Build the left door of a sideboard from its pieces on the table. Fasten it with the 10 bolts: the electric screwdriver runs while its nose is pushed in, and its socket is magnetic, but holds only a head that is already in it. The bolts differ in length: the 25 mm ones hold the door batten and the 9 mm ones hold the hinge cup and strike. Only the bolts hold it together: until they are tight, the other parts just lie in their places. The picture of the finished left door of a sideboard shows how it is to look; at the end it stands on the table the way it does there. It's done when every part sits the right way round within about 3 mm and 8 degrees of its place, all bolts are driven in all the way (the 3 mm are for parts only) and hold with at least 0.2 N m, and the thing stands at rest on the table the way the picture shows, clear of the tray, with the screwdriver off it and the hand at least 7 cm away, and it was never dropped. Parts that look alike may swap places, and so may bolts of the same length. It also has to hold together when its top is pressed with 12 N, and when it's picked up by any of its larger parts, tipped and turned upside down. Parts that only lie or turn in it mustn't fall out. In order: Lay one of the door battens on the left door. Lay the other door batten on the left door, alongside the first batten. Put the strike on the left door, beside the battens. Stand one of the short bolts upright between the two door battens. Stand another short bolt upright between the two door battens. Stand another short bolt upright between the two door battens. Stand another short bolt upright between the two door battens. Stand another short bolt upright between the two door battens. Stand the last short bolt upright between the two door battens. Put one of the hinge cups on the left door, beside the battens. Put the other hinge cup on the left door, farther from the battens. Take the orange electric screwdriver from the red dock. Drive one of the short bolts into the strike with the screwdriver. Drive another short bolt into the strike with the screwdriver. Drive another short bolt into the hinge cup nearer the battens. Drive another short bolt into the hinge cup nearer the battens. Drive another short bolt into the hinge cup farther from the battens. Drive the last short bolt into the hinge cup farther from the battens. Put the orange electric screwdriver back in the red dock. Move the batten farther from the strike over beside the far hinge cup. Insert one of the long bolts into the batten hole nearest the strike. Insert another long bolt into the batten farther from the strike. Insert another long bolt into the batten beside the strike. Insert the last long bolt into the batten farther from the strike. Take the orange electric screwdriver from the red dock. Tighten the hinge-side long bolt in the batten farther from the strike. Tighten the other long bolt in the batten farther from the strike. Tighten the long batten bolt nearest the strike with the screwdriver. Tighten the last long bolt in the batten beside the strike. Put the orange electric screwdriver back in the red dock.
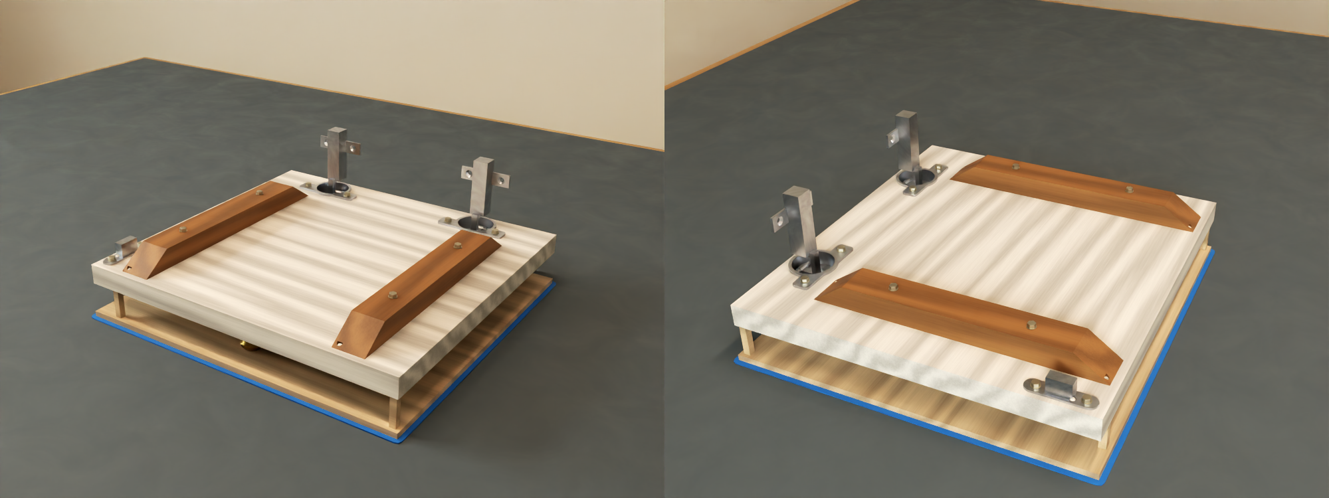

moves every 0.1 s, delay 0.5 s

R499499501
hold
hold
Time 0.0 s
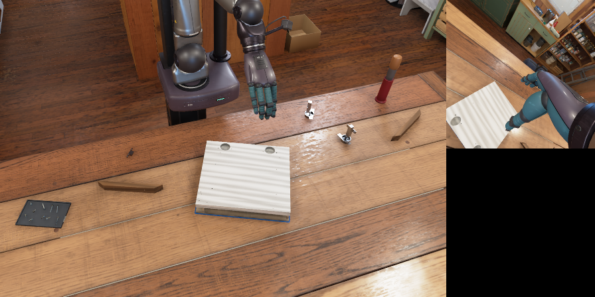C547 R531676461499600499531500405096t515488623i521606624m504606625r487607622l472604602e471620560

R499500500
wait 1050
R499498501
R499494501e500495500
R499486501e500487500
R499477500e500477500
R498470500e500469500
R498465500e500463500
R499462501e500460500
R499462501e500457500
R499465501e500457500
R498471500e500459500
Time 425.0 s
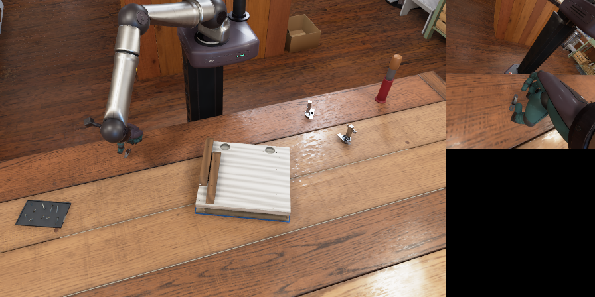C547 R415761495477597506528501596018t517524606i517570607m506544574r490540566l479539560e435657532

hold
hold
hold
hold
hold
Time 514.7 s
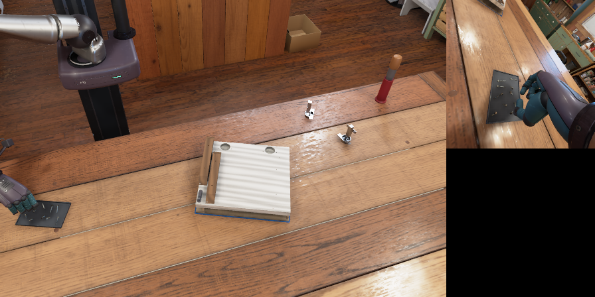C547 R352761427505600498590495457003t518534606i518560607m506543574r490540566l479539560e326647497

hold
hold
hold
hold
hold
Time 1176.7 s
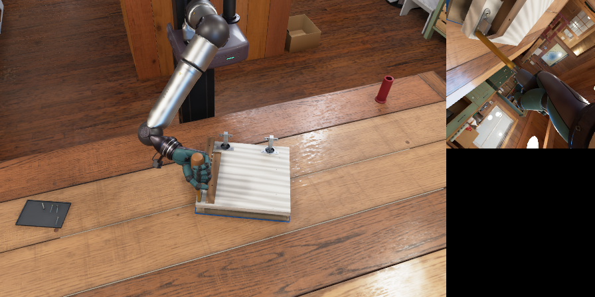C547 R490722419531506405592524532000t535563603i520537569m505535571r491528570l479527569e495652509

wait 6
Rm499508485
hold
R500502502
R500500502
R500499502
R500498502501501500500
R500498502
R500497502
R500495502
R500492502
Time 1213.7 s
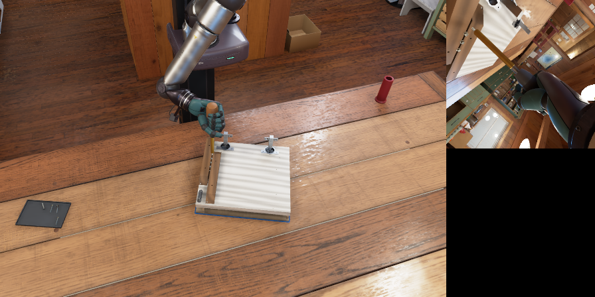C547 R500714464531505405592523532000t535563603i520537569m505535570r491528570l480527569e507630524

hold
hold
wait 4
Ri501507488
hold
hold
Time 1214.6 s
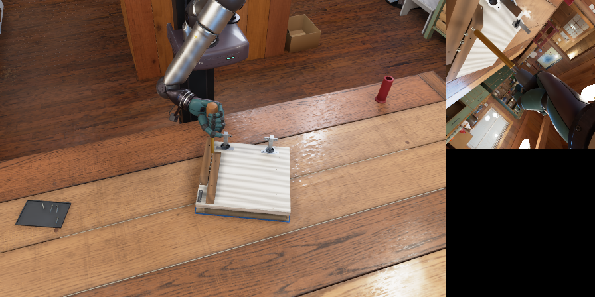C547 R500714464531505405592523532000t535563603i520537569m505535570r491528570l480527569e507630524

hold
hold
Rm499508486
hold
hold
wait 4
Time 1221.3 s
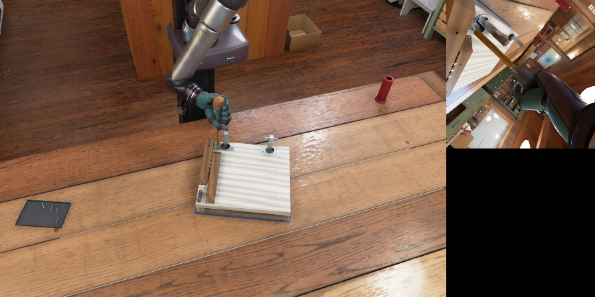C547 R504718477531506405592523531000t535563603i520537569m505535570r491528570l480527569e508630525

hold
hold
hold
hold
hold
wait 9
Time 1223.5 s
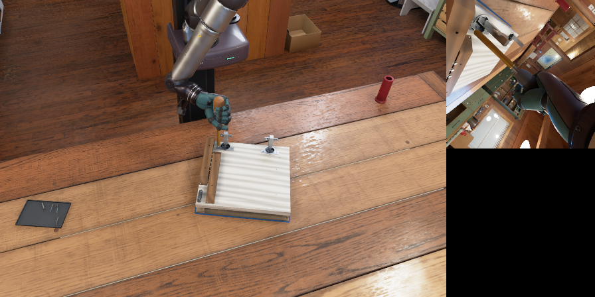C547 R504718477531506405592523531000t535563603i520537569m505535570r491528570l479527569e508630525

R499501501l498514478
R499503501r498514479
hold
R500502501
R500501501
hold
R499500501
R499500500
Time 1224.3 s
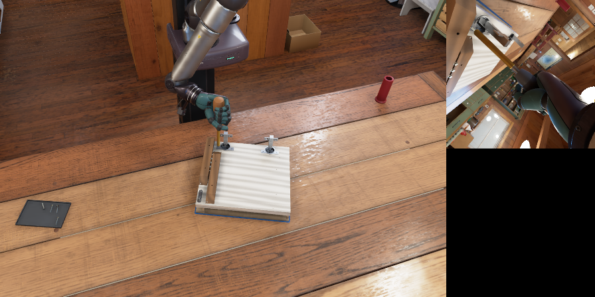C547 R504719477531506405592523531000t535563603i520537569m505535570r491528570l480527569e508631524

hold
hold
hold
hold
hold
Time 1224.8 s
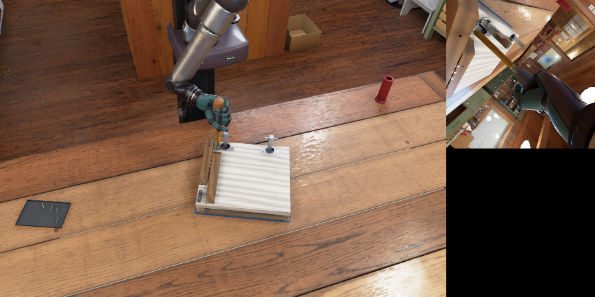C547 R504720477531506405592523531000t535563603i520537569m505535570r491528570l480527569e508632524

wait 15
Rr498514480
hold
Rl497513479
hold
hold
hold
Rl498514479
hold
hold
hold
hold
Ri500507488
hold
Rl498513478
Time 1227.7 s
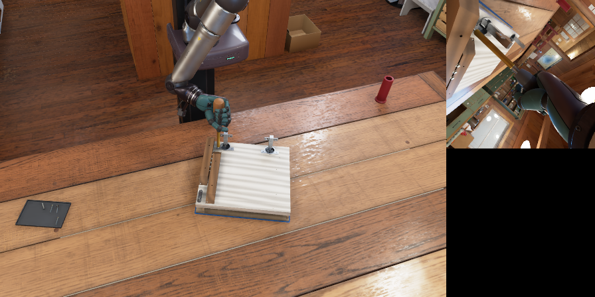C547 R504720476531507405592523531000t535563603i520537569m505535570r491528570l480527569e508632524

Rm499508486
hold
hold
Ri501507488
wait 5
Rr499514479
hold
hold
Rm498508486
hold
hold
Re497498500
Re493496500
Re490495500
R499500502500500500500r498514480e489495501
R500501501
R500502501
R500503501500500500500
R500503501
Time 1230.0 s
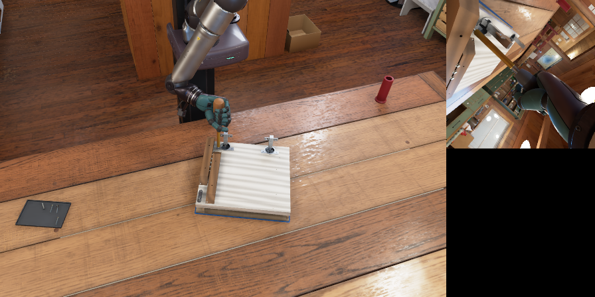C547 R504720476531506405592523531000t535563603i520537569m505535570r492528570l480527569e507631523

hold
R500502501
R499502501
R499502501
Ri501507488
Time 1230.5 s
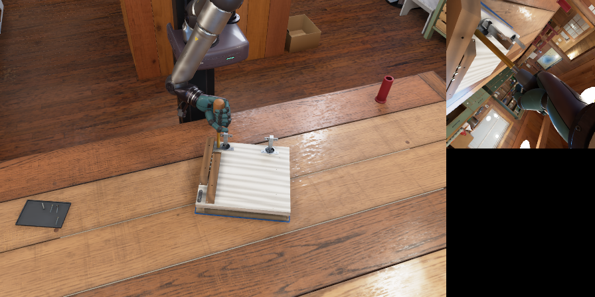C547 R505721477531506405592523531000t535563603i520537569m505535570r491528570l479527569e505631523

R499502501
Rl497513479
hold
hold
Rl498514479
hold
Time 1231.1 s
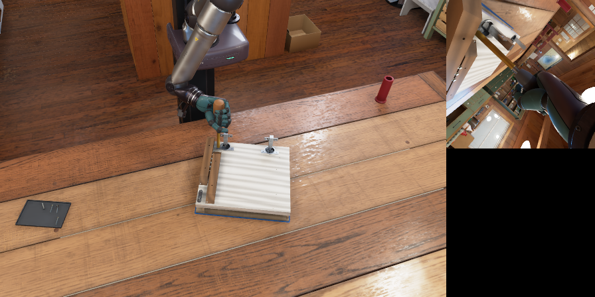C547 R504721476531507405592523531000t535563603i520537569m505535570r491528570l479527569e505631523

R499502502
hold
R500502502
hold
R500502502m499508486
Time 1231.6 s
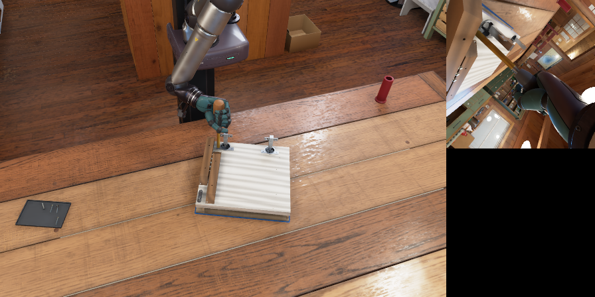C547 R504721476531507405592523531000t535563603i520537569m505535570r491528570l479527569e505631523

hold
hold
hold
hold
R499502501
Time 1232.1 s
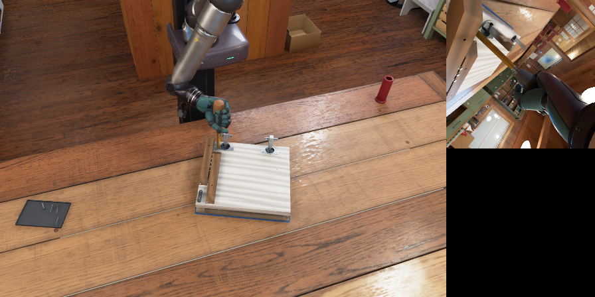C547 R505722477531507405592523531000t535563603i520537569m505535570r491528570l479527569e505631523

R499503501
hold
hold
hold
R500502501
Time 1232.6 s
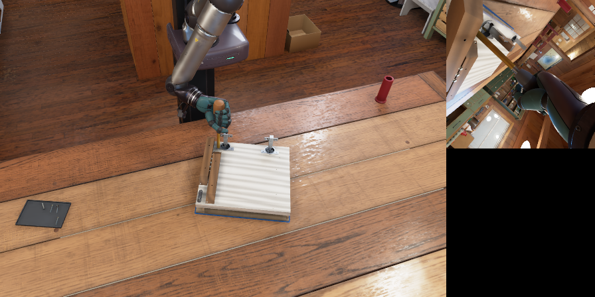C547 R505722477531506405592523531000t535563603i520537569m506535570r491528570l479527569e505631522

hold
R500503501
hold
Rl498513478
R499502502
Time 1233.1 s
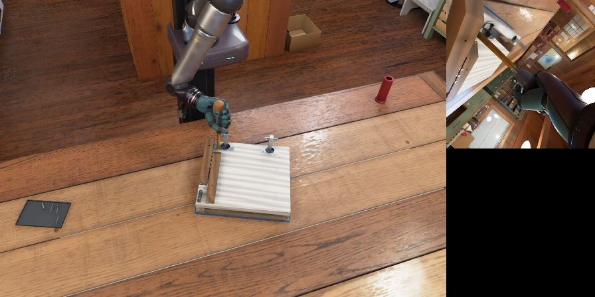C547 R504722477531507405592523531000t535563603i520537569m506535570r491528570l479527569e505632522

Rl498513478
hold
hold
hold
hold
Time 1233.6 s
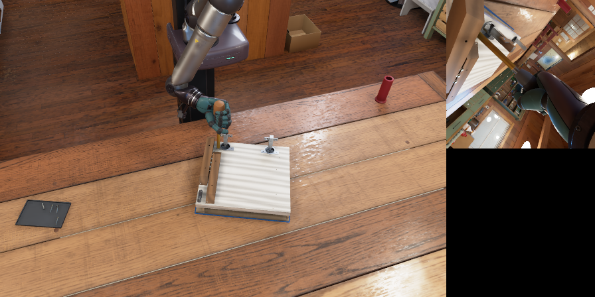C547 R505722476531507405592523532000t535563603i520537569m506535570r491528570l479527569e505632522

hold
hold
Rr498514479
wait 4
R499501501
R499499501
R499497501
R499497502500500500500
R499497502
R500496502
R500494502m498508485
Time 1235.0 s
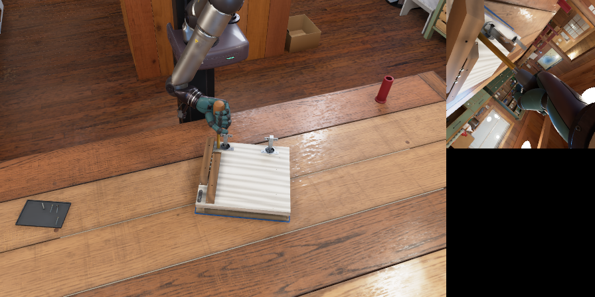C547 R505722476531507405592523531000t535563603i520537569m506535570r491528570l479527569e505632522

R500492502
R499491501
R499491500
R499491500
hold
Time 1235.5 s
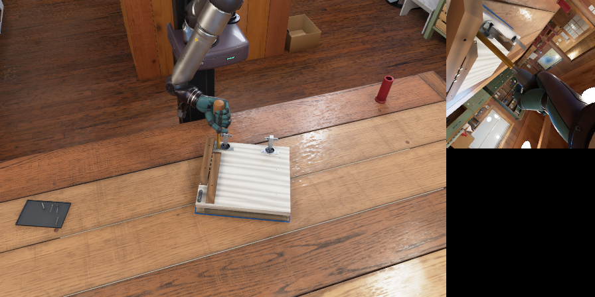C547 R505721477531506405592523531000t535563603i520537569m506535570r491528570l479527569e505631523

hold
hold
hold
hold
hold
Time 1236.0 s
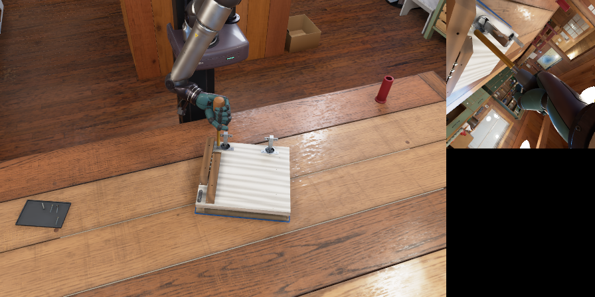C547 R505718477531506405592523531000t535563603i520537569m505535570r491528570l479527569e505627526

hold
hold
Ri501507487
hold
Rr499514479
hold
hold
hold
hold
hold
hold
hold
hold
Rr498514479
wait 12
Ri501507488r498514480
hold
hold
hold
hold
hold
hold
Rl499513478
hold
hold
Rl498513478
hold
hold
hold
hold
Rm499507484
hold
hold
hold
hold
hold
Rm498508485
Rl497513478
hold
hold
hold
Rl498513478
hold
hold
hold
hold
Ri500507488l498514478
hold
Rm498508486
hold
hold
hold
hold
Ri501507488
hold
hold
hold
hold
hold
hold
Rm499508486
hold
hold
hold
hold
hold
Rl497513478
hold
hold
hold
Rm498508486
Rl498514478
Ri501507488
hold
hold
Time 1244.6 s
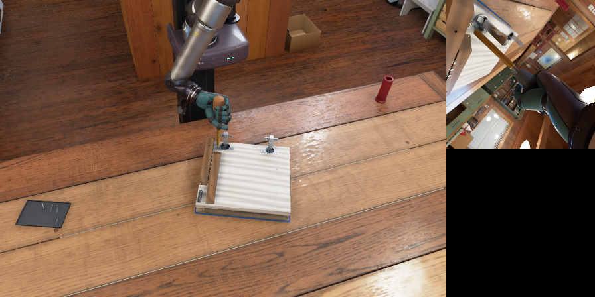C547 R505718477531506405592523531000t535563603i520537569m505535570r491528570l480527569e505627526

hold
hold
hold
hold
hold
hold
hold
hold
hold
hold
hold
hold
hold
Rr499514480
hold
hold
hold
hold
hold
hold
hold
hold
Rl498514479
hold
Rr498514480
hold
hold
hold
hold
hold
Rl497513479
hold
hold
hold
hold
hold
hold
Rl498513478
hold
hold
hold
hold
hold
hold
hold
Rl498514478
hold
Rr498514479
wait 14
Rr498514480
hold
hold
hold
hold
Rl497513479
hold
hold
hold
hold
hold
hold
Rl498513478
hold
hold
hold
hold
Rl498514478
hold
hold
hold
Rm499508486
hold
hold
hold
hold
hold
hold
hold
hold
hold
hold
hold
Rm498508486
hold
hold
hold
hold
Rr499514480
R499496501
R499488501
R498482501499502500500
R495481500495506501500
R493484500491511501500
R492489499488515501500
R492492499487517500500
R492495499487518500500l497513479
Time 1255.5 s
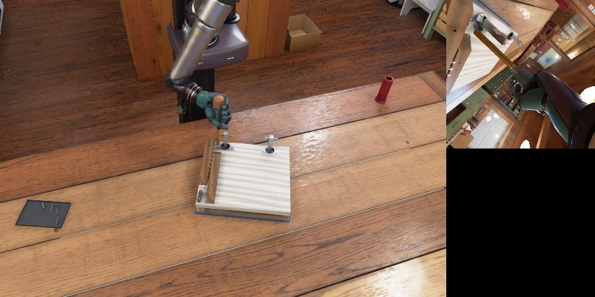C547 R504716477531506405592523531000t535563603i520537569m505535570r492528570l480527569e505625528

R492496498487519500500
R491497499489520500500
R491497498490521499500r498514480
R490497498491521499500
R490498497493522498500
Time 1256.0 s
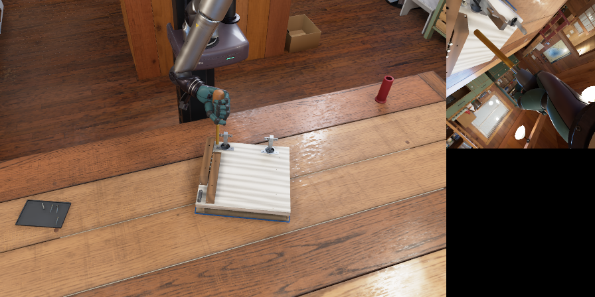C547 R501709475510490401596527507000t535563603i520537569m505535570r492528570l479527569e505624529

R490498497494522498500
R490498497495522497500l498513478
R490498497497522497500e501499502
R490498497498523496500
R490497496500523495500
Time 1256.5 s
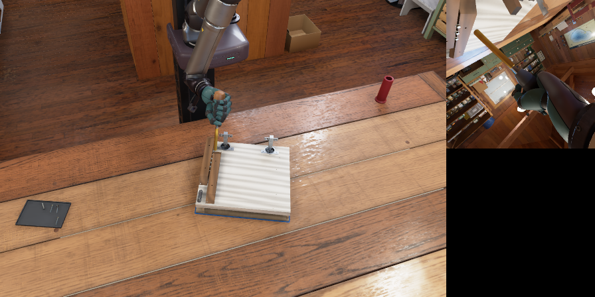C547 R496708474480474406593524473000t535563603i520537569m505535570r492528570l479527569e508628527

R490497496501523495500
R490497496502522494500
R490497496504522493500
R490497496505521492500e491485512
R490497496506521491500l498514479
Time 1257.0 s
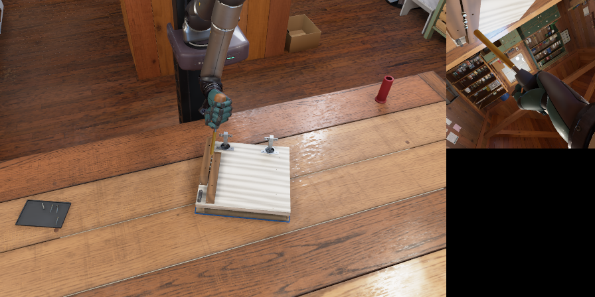C547 R491707473451471418582518445000t535563603i520537569m505535570r492528570l479527569e509627527

R489498497507520491500
R489499497509520490500
R489500497510519490500
R490501496510517489500r497514480
R491503496510515490500
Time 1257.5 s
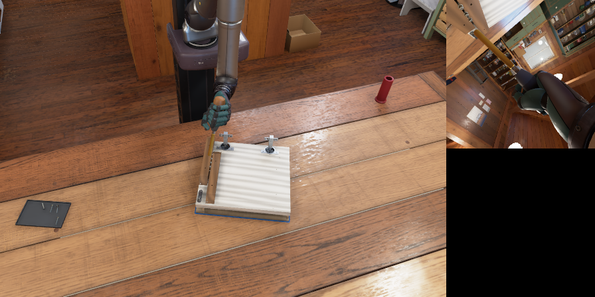C547 R486707471423480439559515420000t535563603i520537569m505535570r492528570l480527569e507622532

R492507497508512491500
R494511498506508493500r498514480
R496515499503505496500
R498516500
R499513501501501498500
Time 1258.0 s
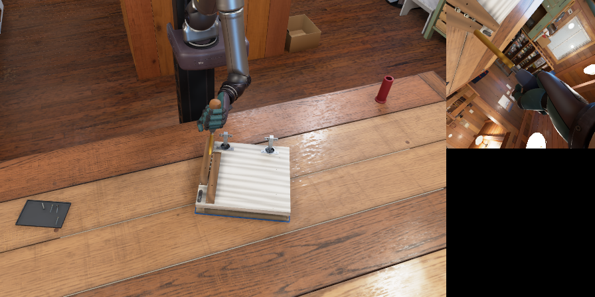C547 R480708470408498462537520409000t535563603i520537569m505535570r491528570l479527569e502616537

R499507501
hold
Rm499508486
hold
hold
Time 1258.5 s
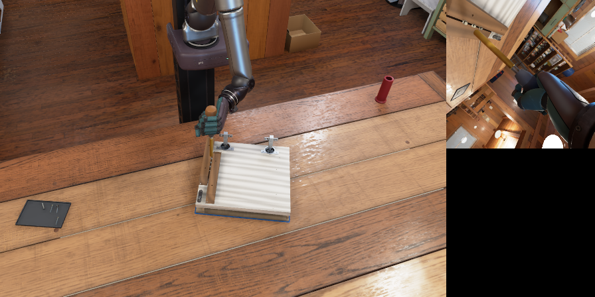C547 R479714469405505469531523408000t535563603i520537569m505535570r491528570l479527569e503618534

hold
hold
hold
Rr499514480
hold
hold
hold
Rr498514480
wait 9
Rm498508486
hold
hold
hold
Rl497513479
hold
hold
hold
hold
hold
Rl498514479
Rr497514480
hold
hold
hold
hold
Rm499508486r498514481
hold
hold
hold
hold
R499500502
R499502502r499514481
R499503503
R498503503
R498502503
hold
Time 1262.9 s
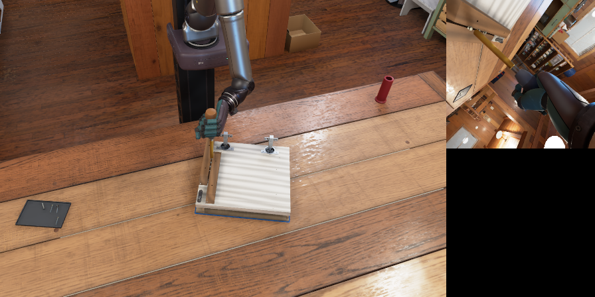C547 R479715469405506469531523408000t535563603i520537569m506535570r491528570l479527569e502619533

hold
hold
Rl498514480
Rr498514481
hold
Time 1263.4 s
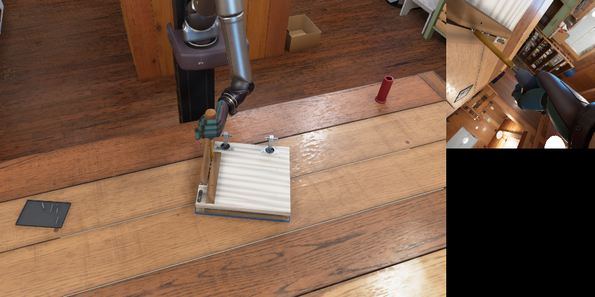C547 R479717470405506469531523408000t535563603i520537569m506535570r492528570l480527569e503619532

hold
hold
Rm498508486
Rl498513479
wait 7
Rr497514481
hold
Rl497513479
hold
Ri501507487m499508486
Rr498514480l498513479
hold
hold
hold
Rr499514481
hold
hold
hold
Rl498513478
hold
hold
hold
hold
hold
hold
Rr498514480l498514478
hold
hold
hold
hold
hold
hold
Rm498508486
R500500501i500507488
hold
Rr497514481
R499500501
R499501501
R499502501499500500500i501507488
R500503501l498513479
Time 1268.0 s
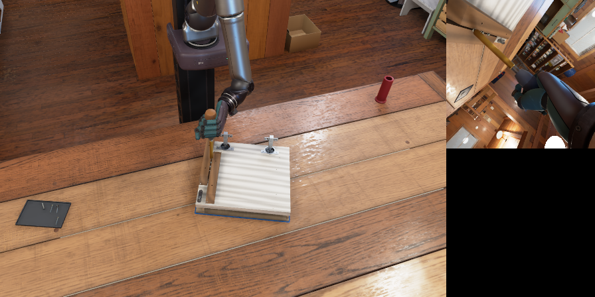C547 R479717470405506469531524408000t535563603i520537569m505535570r491528569l479527569e503620532

R500504501r498514481
R500505500m499508486
R500505500500500501500r499514481
hold
hold
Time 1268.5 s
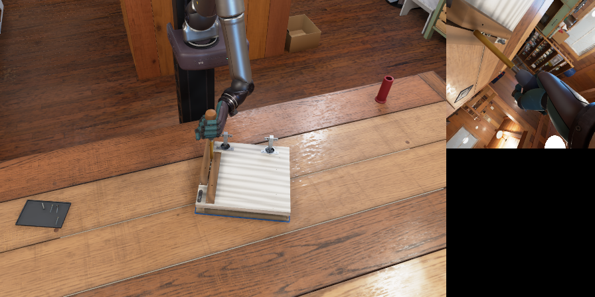C547 R479717470405506469531523408000t535563603i520537569m505535570r491528570l479527569e503620532

hold
R499501502
R499498502500500500500
R499497502
R499497501500500500500i502507488
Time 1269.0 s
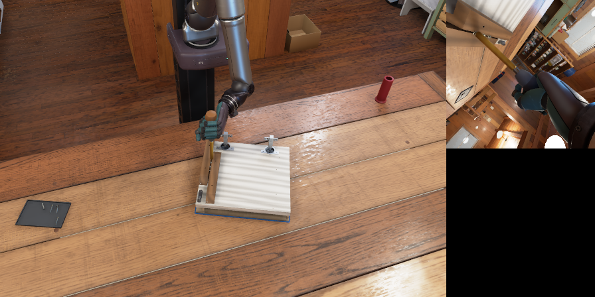C547 R479718470405506469531523408000t535563603i520537569m505535570r491528570l479527569e504621531

R499496501
R499494501
R499491501
R498489502
R498491502i501507488
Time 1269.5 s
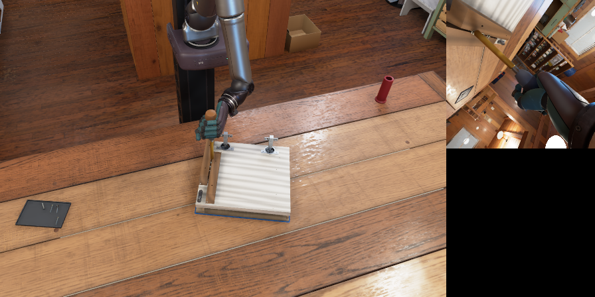C547 R479717470405507469532523408000t535563603i520537569m505535570r491528570l479527569e503620532

hold
hold
hold
hold
hold
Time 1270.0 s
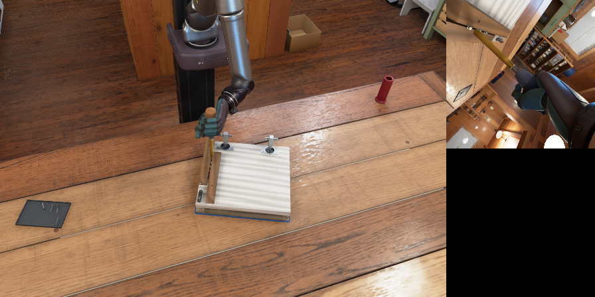C547 R479714470405506469531523408000t535563603i520537569m506535570r491528570l479527569e503618534

Ri500507488
hold
Rr498514480
hold
hold
hold
hold
hold
hold
hold
hold
Ri501507488
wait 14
Rl499513478
hold
Rr498514481
hold
Rl498513478
hold
hold
hold
hold
hold
hold
Rl498513479
hold
hold
hold
hold
Ri502507487
hold
hold
hold
hold
Ri501507488
hold
hold
hold
hold
Ri500507487
hold
hold
hold
hold
hold
hold
hold
hold
hold
hold
hold
Ri501507488
hold
hold
hold
hold
hold
hold
hold
hold
hold
hold
hold
Rl498514479
hold
hold
hold
Rr499514480
hold
hold
hold
hold
hold
hold
hold
R500498500r498514481
R500494501
R500491502
R500497503
R501505503e499505495
R501511502l498513479
R500511501
hold
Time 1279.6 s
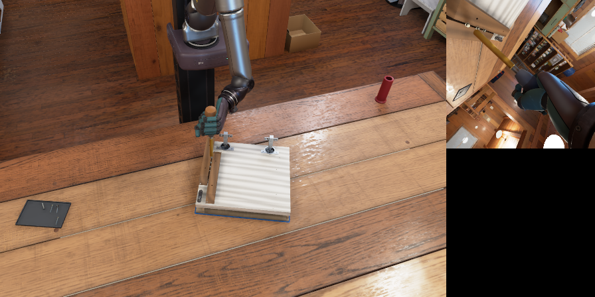C547 R479713470405506469531523408000t535563603i520537569m506535570r492528570l479527569e502617535

hold
R499500501
hold
hold
hold
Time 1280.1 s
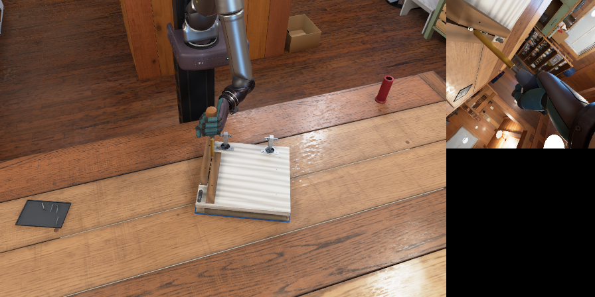C547 R479716471405506469531523408000t535563603i520537569m506535570r492528570l479527569e503619533

Rm498508487r498514480
hold
hold
Ri501507487
hold
hold
hold
hold
hold
hold
hold
Rm499508486
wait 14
Rl497513479
hold
Rm498508486
Rl498513479
hold
hold
hold
hold
hold
Rr497514481
hold
hold
R499500501r498514481
R498501501l499514479
hold
R499501501
R499501501i501507488m499508486
R500501501500500500500l498513479
R500502501
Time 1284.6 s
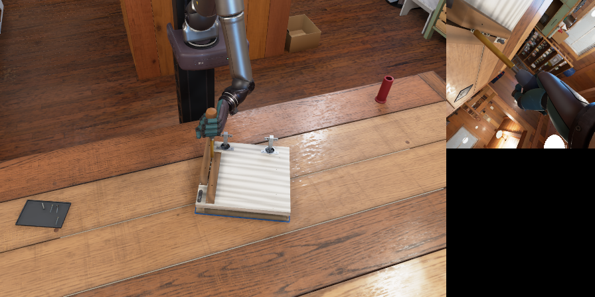C547 R479716471405506469531523408000t535563603i520537569m505535570r491528570l479527569e503620532

R500503501r499514481
R499505501500500500500
R499506501499499501500
Rl498513479
R500504501500500501500
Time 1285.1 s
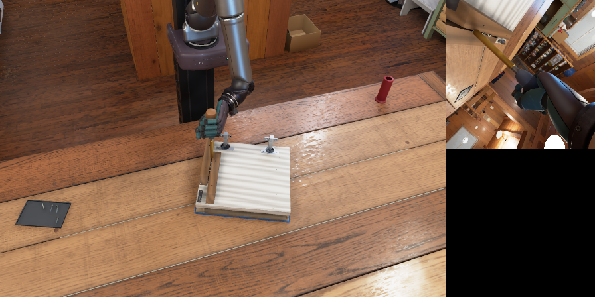C547 R479717471405505469531523408000t535563603i520537569m505535570r491528570l479527569e503620532

hold
hold
hold
hold
R500501502
